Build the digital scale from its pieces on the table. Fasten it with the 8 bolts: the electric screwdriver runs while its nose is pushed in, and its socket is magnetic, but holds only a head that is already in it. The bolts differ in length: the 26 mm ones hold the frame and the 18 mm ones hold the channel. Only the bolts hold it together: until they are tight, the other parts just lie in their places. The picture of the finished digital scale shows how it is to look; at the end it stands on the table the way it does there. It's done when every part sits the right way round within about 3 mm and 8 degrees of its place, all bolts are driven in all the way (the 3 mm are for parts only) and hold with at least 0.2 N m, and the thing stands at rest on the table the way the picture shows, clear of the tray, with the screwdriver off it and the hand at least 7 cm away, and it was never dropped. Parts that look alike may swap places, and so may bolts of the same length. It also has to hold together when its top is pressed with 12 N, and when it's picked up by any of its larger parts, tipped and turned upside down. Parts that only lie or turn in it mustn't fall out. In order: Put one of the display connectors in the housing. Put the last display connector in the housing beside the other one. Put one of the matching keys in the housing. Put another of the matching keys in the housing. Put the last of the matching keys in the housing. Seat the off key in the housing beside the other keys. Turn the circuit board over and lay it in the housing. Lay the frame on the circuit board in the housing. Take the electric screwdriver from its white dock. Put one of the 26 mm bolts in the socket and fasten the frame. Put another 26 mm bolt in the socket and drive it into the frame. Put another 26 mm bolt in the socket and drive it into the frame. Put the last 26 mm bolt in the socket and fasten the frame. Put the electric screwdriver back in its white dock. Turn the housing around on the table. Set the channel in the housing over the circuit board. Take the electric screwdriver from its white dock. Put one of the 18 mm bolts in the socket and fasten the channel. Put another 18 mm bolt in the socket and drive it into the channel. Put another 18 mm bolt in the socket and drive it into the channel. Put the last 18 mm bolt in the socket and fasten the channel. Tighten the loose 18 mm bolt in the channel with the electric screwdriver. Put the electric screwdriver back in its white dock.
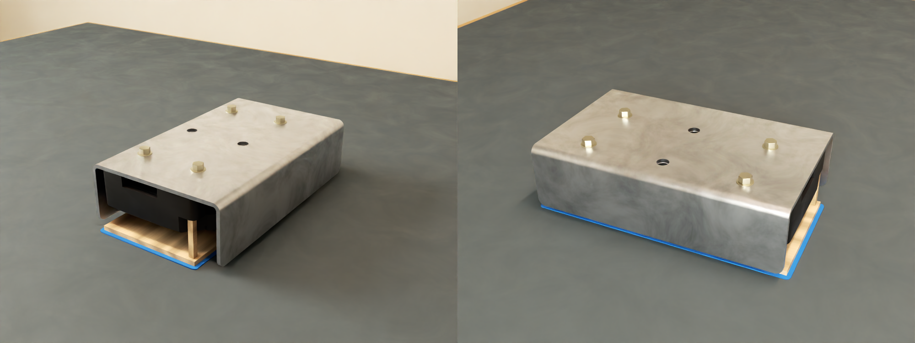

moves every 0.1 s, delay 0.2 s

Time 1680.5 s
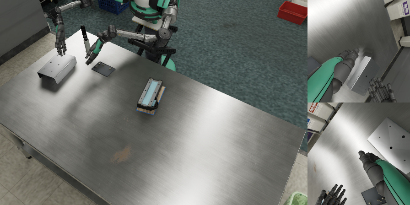C551 R359773602578527444448577464029t555604574i526643597m504653602r483642601l460623585e364764716 L385771590407517532504417555029t556396574i527357597m505347602r483355597l460377585e505770614

B508448499
B507455499
B506461500
B505468500
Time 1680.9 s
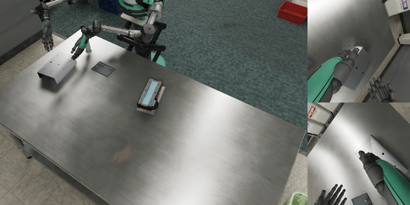C551 R336773613578527444448577464029t555604574i526643597m504653602r483642601l460623585e343764726 L363771601407517532504417555029t556396574i527357597m505347602r483355597l460377585e484770624

B504477500
B502486500
B501493500
hold
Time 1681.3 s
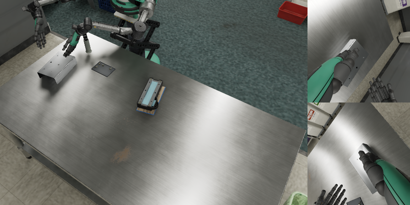C551 R325773619578526444448577464029t555604574i526643597m504653602r483642601l460623585e333764731 L351771606407517532504417556029t556396574i527357597m505347602r483355597l460377585e474770629

hold
hold
hold
hold
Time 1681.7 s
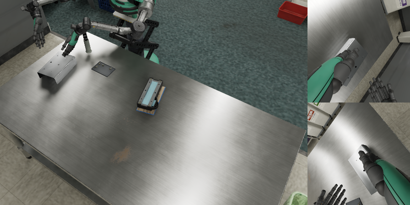C551 R325773619578527444448577464029t555604574i526643597m504653602r483642601l460623585e333764731 L351771606407516532504417555029t556396574i527357597m505347602r483355597l460377585e474770629

hold
Rr500499500
Rr500503496
hold
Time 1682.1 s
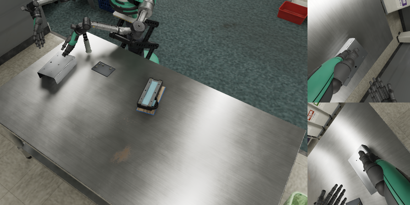C551 R325773619578527444448577464029t555604574i526643597m504653602r483641602l460623585e333764731 L351771606407517532504417555029t556396574i527357597m505347602r483355597l460377585e474770629

hold
hold
R500501500 L500501500
R500509500 L500508500
R500519500 L500518501
